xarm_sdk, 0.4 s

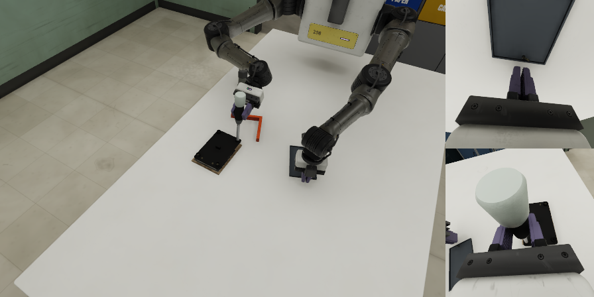R 681 -143 162, 92 0 -40, 0 -100 0, 31. L 728 143 36, 0 0 -100, -33 95 0, 4. Base. Camera 1404 203 865, -58 -33 -74, -50 87 0
right.set_servo_cartesian([681.1, -143.1, 161.8, 180.0, -66.5, -0.2])
right.set_gripper_position(280)
left.set_servo_cartesian([727.7, 142.7, 35.8, -179.8, 0.0, -160.9])
left.set_gripper_position(32)
base.move(0.0, 0.0, 0.0)

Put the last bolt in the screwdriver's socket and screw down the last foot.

right.set_servo_cartesian([681.8, -142.4, 166.1, 179.4, -66.0, 2.3])
right.set_gripper_position(4)
left.set_servo_cartesian([727.2, 143.6, 34.8, -179.9, -0.1, -160.9])
left.set_gripper_position(5)
